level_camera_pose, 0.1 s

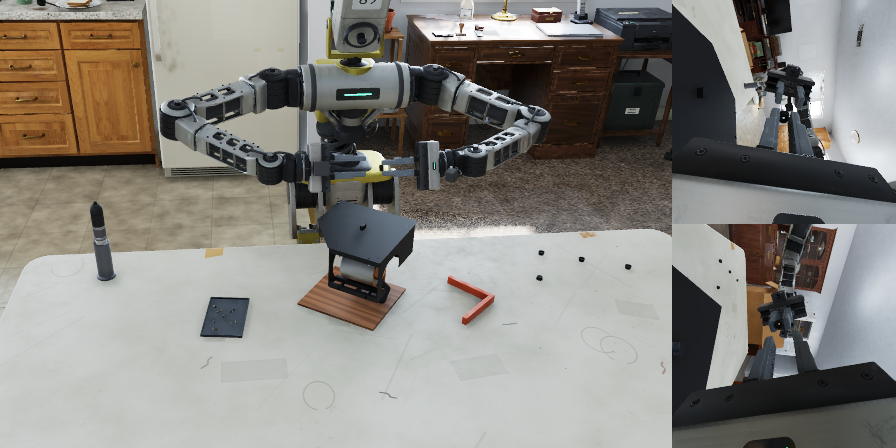R 77 697 1499, 99 0 13, -4 -94 34, 25. L 141 705 1511, -99 4 -12, -8 -93 35, 14. Base. Camera 1037, 1 49 87, 100 -3 0
R519674625599500513496406534025 L535676628401504488492407535014 B500500500

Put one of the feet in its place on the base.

L531674627401500488496406534000
